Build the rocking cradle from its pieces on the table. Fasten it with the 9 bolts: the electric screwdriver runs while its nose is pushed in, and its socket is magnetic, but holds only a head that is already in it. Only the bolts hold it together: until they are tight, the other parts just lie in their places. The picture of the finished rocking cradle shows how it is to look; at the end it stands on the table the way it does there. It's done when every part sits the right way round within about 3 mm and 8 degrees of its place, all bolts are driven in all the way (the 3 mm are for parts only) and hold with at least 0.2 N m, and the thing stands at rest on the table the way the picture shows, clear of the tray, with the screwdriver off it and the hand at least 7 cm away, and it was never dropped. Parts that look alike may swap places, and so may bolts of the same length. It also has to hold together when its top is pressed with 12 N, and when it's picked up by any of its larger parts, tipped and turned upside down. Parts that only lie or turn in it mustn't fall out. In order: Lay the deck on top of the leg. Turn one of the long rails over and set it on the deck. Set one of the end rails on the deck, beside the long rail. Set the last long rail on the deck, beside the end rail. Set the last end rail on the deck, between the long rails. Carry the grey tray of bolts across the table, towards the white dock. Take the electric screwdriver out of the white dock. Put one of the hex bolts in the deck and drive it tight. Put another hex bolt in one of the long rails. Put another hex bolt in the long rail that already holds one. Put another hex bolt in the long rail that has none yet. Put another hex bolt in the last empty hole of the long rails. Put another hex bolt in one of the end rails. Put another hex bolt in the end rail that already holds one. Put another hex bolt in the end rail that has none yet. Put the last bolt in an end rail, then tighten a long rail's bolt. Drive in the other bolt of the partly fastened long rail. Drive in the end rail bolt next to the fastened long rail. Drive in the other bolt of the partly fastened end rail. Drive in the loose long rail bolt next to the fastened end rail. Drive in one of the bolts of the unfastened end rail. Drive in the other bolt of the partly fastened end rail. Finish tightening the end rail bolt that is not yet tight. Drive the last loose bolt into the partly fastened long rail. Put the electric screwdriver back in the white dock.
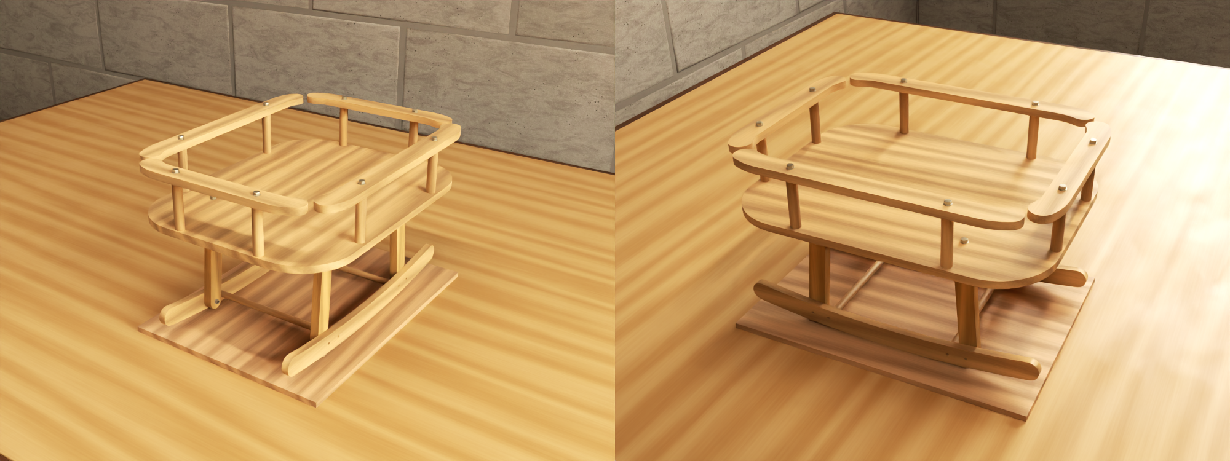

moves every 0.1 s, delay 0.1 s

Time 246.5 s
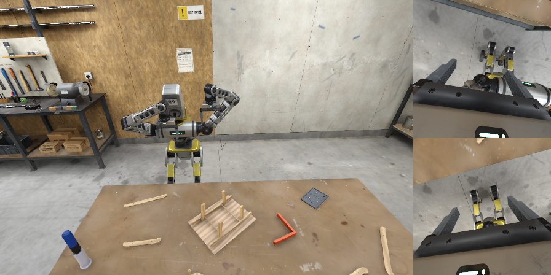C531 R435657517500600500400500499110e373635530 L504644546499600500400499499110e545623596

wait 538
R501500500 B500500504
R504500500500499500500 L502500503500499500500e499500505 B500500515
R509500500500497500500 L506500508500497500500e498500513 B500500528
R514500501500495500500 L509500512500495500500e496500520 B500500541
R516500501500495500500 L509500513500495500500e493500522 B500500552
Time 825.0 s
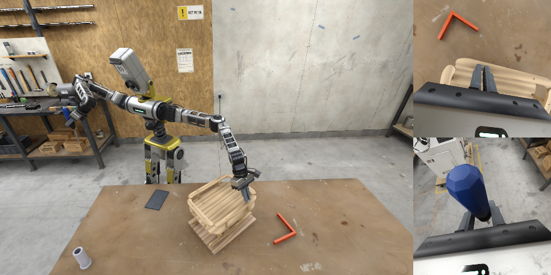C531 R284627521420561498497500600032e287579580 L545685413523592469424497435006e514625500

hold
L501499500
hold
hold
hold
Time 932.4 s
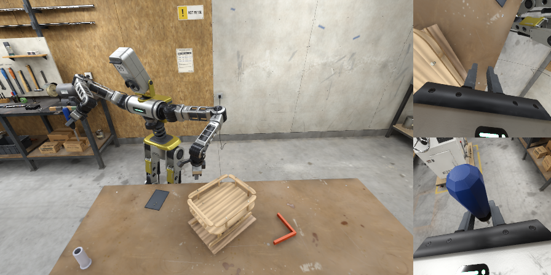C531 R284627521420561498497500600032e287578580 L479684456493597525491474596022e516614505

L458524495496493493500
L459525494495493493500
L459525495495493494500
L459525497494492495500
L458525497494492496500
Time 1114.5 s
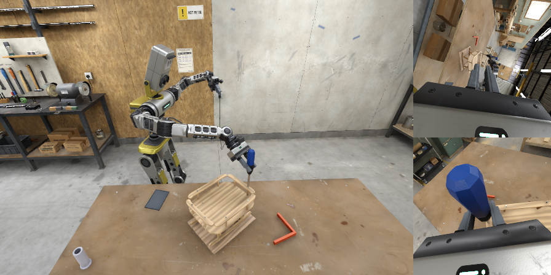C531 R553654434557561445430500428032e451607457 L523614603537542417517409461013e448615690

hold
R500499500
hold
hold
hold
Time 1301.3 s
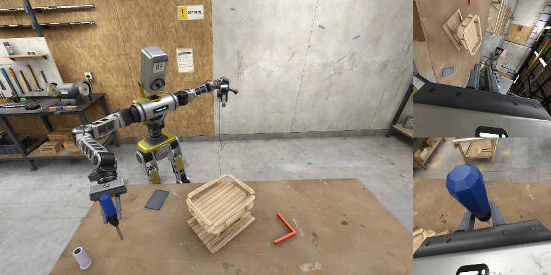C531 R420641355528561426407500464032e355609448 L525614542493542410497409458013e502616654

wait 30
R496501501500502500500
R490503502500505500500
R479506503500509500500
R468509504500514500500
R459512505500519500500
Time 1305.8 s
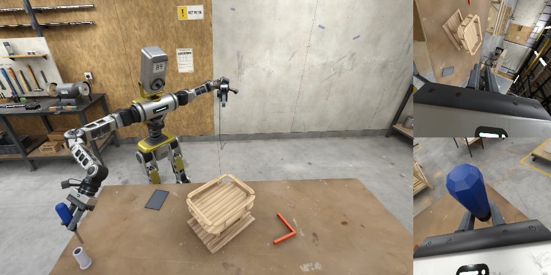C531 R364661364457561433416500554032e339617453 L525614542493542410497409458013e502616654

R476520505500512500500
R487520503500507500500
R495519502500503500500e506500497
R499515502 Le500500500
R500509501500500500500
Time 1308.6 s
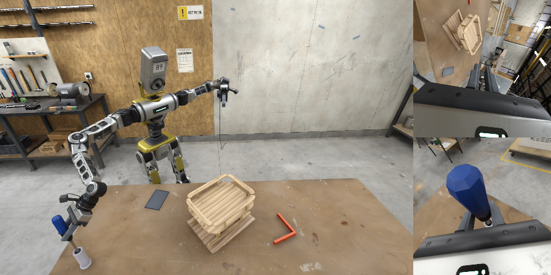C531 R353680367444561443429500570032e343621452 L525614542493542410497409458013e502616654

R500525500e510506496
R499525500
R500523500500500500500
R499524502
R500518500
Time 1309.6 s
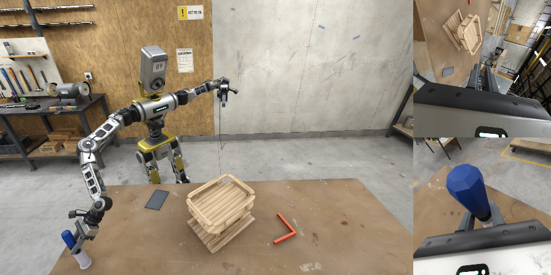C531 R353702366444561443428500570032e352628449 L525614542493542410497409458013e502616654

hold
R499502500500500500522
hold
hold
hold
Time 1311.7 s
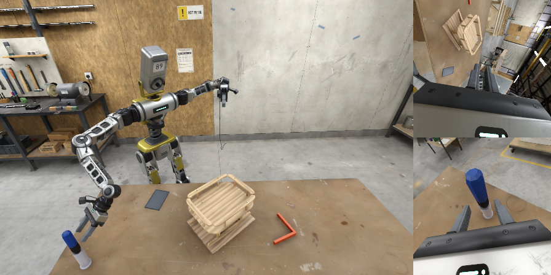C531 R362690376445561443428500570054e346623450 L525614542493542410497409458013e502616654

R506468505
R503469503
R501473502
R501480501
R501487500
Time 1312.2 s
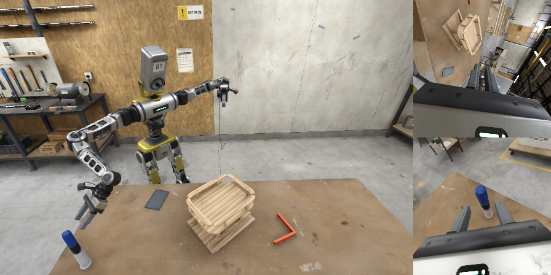C531 R365674379445561443428500570054e341619452 L525614542493542410497409458013e502616654

hold
R500499500
hold
hold
hold
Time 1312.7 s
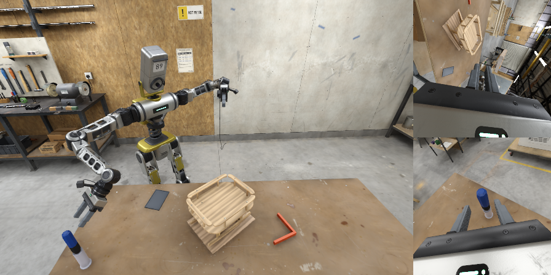C531 R365672379444561443429500570054e341618452 L525614542493542410497409458013e502616654

hold
hold
hold
hold
hold
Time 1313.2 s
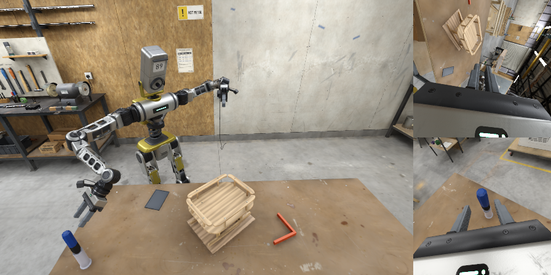C531 R365672379444561443429500570054e341618452 L525614542493542410497409458013e502616654

done
